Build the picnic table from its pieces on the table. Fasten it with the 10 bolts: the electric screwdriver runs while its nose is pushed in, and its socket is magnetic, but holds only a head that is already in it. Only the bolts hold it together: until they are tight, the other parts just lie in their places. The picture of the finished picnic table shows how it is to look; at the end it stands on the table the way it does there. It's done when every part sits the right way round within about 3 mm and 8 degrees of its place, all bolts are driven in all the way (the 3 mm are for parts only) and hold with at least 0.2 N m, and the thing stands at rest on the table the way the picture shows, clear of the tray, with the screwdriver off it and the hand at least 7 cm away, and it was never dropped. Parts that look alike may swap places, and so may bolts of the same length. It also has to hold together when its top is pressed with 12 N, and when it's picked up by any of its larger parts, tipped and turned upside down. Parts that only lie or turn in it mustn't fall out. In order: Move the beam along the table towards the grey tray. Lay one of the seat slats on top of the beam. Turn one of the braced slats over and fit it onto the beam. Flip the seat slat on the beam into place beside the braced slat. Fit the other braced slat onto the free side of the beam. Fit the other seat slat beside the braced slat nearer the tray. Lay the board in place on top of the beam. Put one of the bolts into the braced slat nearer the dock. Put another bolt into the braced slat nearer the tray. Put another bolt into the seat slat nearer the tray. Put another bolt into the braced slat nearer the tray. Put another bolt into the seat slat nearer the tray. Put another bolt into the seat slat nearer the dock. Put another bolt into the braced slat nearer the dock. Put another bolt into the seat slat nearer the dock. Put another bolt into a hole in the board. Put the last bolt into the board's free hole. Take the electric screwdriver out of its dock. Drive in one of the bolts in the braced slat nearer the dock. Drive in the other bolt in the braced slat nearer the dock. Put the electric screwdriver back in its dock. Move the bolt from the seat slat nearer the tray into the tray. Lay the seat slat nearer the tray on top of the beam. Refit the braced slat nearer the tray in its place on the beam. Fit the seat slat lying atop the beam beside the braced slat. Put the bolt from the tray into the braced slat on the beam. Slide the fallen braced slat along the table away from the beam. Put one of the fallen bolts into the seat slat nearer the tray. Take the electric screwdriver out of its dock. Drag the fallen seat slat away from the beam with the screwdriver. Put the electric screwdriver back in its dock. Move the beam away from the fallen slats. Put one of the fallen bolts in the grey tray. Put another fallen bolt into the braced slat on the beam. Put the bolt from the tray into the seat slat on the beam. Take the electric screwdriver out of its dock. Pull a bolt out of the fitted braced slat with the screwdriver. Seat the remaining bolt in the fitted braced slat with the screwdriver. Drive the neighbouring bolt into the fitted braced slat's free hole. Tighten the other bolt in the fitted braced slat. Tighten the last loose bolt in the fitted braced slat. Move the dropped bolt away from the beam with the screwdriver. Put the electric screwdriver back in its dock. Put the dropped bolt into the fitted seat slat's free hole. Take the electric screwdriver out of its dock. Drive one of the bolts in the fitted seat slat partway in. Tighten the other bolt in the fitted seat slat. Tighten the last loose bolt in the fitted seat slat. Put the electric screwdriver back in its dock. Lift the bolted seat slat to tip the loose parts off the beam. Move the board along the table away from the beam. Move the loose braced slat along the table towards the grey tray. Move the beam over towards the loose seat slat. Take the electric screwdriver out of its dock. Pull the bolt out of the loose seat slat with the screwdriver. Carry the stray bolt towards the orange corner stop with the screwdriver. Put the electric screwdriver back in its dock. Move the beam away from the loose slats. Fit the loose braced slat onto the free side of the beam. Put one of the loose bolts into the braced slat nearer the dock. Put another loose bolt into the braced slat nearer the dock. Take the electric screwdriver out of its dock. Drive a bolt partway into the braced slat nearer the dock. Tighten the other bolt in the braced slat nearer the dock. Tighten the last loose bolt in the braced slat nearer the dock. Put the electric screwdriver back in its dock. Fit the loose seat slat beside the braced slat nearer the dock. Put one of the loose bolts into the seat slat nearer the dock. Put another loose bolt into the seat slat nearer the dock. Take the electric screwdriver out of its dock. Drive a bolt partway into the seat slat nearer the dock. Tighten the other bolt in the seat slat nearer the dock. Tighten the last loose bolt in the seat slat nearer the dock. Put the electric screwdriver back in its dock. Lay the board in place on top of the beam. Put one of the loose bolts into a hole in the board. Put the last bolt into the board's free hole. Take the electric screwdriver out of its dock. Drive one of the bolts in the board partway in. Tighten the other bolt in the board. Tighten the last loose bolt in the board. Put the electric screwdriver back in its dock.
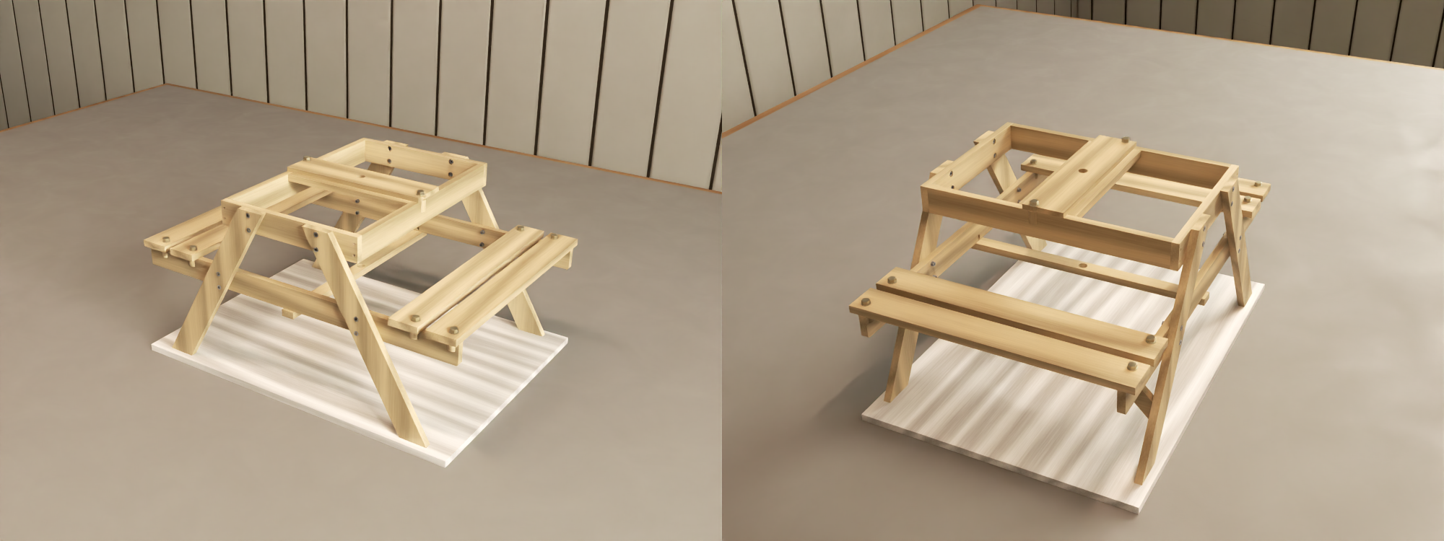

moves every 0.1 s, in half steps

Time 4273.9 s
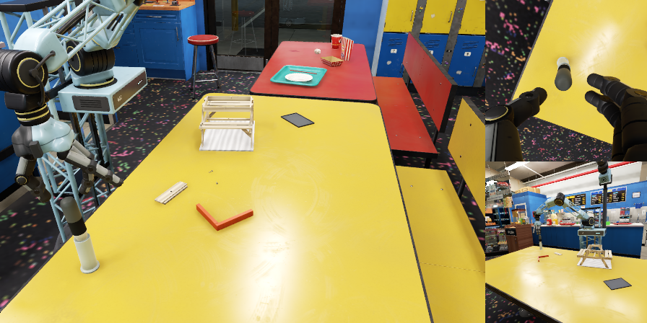C530 R395616431507600503597492522062t500456676i530541678m500542678r470624657e427512533

R499556502
R499570502500502500500
R501576503
R500568500
R498558499
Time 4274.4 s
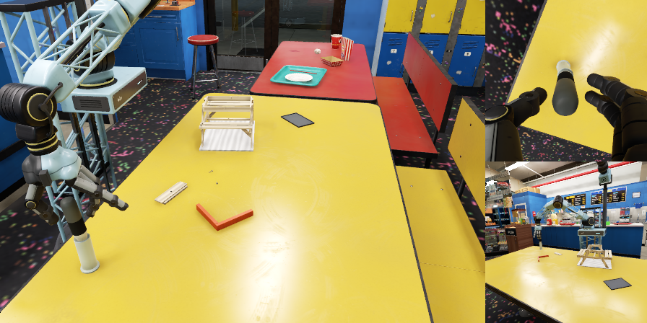C530 R395632431507600504597492521062t500456676i530541678m500542678r470624657e430520528

R498548499
R499542502
R502532501
R502520501
R500512500
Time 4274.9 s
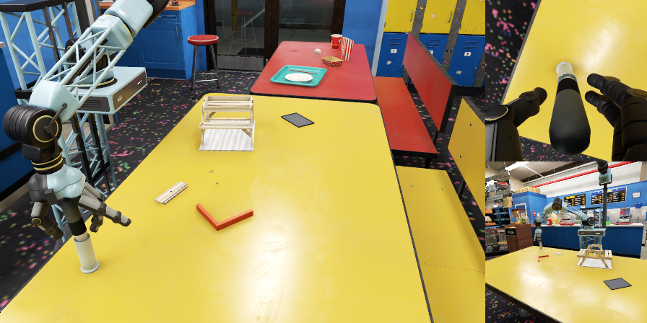C530 R395644431507600504597492521062t500456676i530541678m500542678r470624657e431525525

hold
hold
R499498502
hold
hold
